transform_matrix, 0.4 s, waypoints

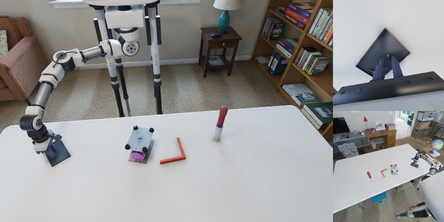R 731 -404 31, -1 0 -100, 100 2 -1, 19. Base. Camera 1349 125 851, -72 6 -69, 9 100 -1
matrix: -0.019 1.000 -0.011 0.731 1.000 0.019 0.003 -0.404 0.003 -0.011 -1.000 0.031; gripper: 0.019
base: 0.000 0.000 0.000

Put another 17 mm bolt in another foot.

matrix: -0.019 1.000 -0.011 0.731 1.000 0.019 0.003 -0.404 0.003 -0.011 -1.000 0.017; gripper: 0.013
